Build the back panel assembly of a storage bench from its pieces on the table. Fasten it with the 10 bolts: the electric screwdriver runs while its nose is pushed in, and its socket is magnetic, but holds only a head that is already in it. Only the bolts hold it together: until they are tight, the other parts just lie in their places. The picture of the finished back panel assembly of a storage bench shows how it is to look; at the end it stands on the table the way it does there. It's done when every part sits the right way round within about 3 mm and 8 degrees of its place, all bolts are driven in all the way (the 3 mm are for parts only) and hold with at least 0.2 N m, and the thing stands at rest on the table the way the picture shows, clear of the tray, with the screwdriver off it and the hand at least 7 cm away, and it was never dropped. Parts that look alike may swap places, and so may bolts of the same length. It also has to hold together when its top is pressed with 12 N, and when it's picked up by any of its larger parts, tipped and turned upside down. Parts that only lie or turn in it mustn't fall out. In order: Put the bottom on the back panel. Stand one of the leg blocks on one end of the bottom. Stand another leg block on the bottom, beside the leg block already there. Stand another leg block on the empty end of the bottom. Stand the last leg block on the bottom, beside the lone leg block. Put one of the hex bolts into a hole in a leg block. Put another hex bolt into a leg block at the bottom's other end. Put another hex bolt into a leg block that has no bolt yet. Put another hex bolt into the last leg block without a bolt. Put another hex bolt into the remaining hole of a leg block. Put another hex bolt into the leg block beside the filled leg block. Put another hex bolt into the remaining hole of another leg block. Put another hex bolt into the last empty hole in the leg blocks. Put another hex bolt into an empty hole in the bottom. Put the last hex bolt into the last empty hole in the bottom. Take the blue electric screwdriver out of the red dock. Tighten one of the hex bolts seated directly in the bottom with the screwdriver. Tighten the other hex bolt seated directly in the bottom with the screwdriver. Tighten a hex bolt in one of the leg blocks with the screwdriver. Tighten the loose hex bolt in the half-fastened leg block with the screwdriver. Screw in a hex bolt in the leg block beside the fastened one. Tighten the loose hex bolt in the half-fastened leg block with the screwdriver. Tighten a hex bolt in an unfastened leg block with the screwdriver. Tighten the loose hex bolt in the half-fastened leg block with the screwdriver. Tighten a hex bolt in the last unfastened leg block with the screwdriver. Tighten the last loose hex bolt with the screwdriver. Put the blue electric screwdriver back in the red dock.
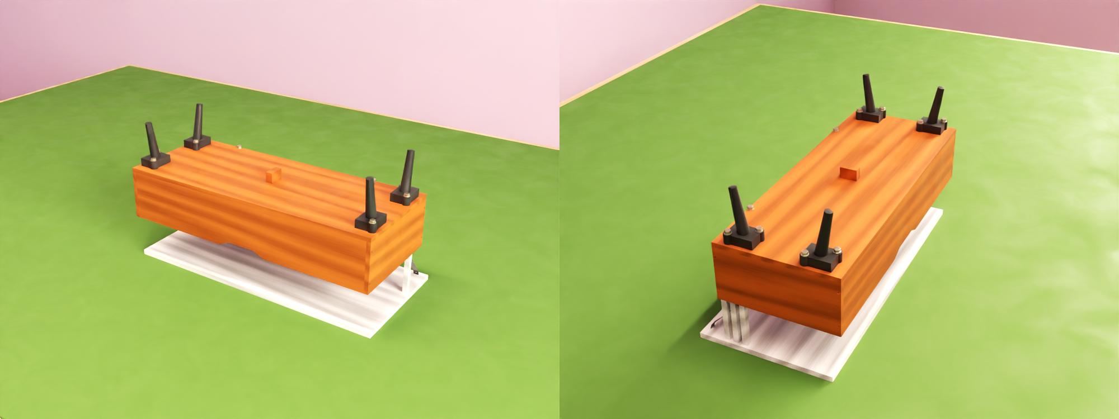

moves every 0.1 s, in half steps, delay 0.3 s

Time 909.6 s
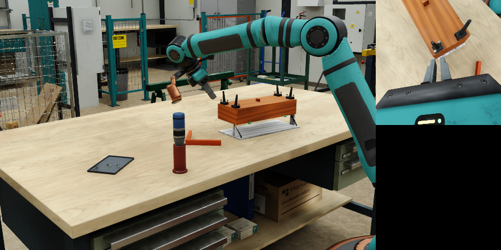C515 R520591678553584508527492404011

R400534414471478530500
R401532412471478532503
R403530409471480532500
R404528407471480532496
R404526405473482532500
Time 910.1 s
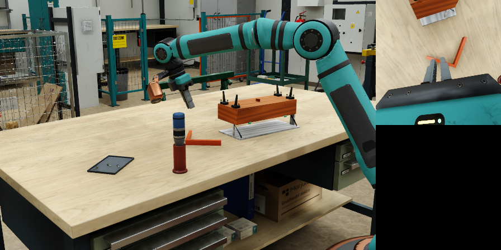C515 R497598661533594496546480414012

R403522403473482534500
R405518402475484533500
R407516402475484533500
R409514401475486533500
R408512399476488535500
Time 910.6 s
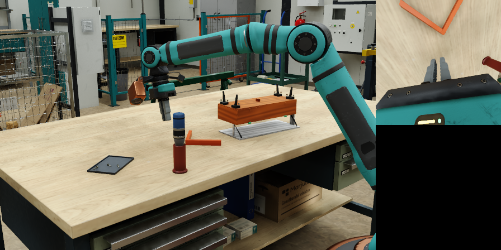C515 R472604637509597478566477428010

R410510399476488535500
R412508397476490535500
R414508396478490535500
R415506394478492536500
R417506393478494536500
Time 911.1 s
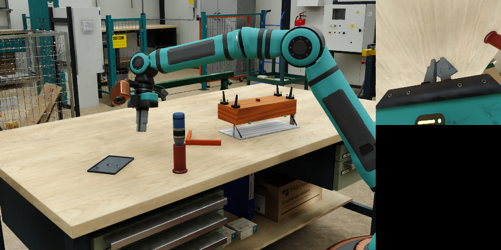C515 R453607617490592462577483438010

R418508395478496536500
R426514403479498532500
R435518415483498529500
R451522436487500522500
R466524457492500517500
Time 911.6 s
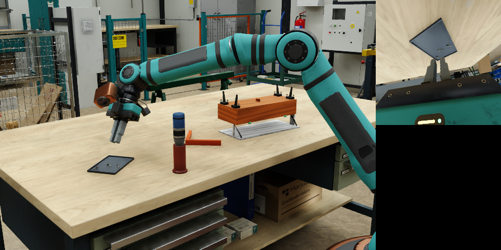C515 R434609594470579447583495445010

R482524478
R494518491
R501510498
hold
hold
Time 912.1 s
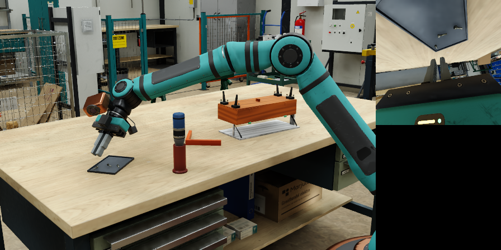C515 R425615582460571441584502445010

hold
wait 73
R502500500
R501508498
R503516497
R503522497
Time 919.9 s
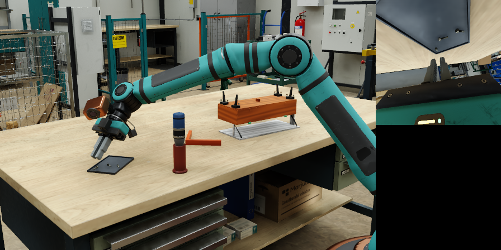C515 R425616582460570441584502445010

R504522499501500498500
R502516500
R502508500
R502502500
hold
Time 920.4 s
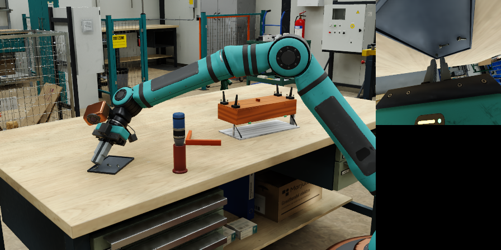C515 R425621582461571442584501445010

hold
R504498499
hold
hold
R502500500
R502502500
